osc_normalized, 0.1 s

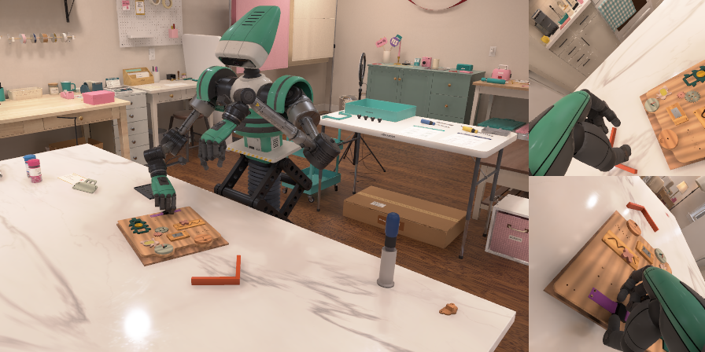R 503 21 16, 9 2 -100, 28 96 4, 11, tips 17 28 106, 18 65 107, 6 43 71, -10 41 63, -21 40 57. L 532 303 275, 1 0 -100, -99 16 0, 18, tips 15 -23 125, 15 -69 126, 6 -43 74, -10 -40 66, -21 -39 60. Base. Camera 1406 1309 713, -70 -63 -34, -68 74 2

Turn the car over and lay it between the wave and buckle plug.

[0.000, 0.000, 0.000, 0.000, 0.000, 0.000, 0.70, 0.000, 0.000, 0.000, 0.000, 0.000, 0.000, 0.000, 0.000, 0.000, 0.000, 0.000, 0.007, 0.000, 0.000, 0.000, 0.000, 0.000, 0.000, 0.000, 0.000, 0.000, 0.63, 0.000, 0.000, 0.000, 0.000, 0.000, 0.000, 0.000, 0.000, 0.000, 0.000, 0.000, 0.000, 0.000, 0.000, 0.000, 0.000, 0.000, 0.000]
